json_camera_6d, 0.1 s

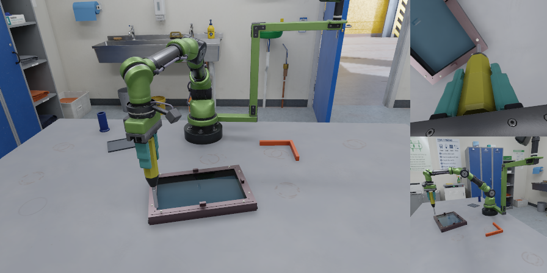R -141 57 736, 4 89 45, -27 44 -86, 34. Camera 581, -4 -89 -45
{"arm": {"position": [-0.141, 0.057, 0.736], "rotation": [0.962, 0.083, -0.260, -0.269, 0.440, -0.856], "gripper": 0.034}}

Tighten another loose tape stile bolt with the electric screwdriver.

{"arm": {"position": [-0.142, 0.057, 0.736], "rotation": [0.962, 0.082, -0.261, -0.270, 0.438, -0.857], "gripper": 0.001}}
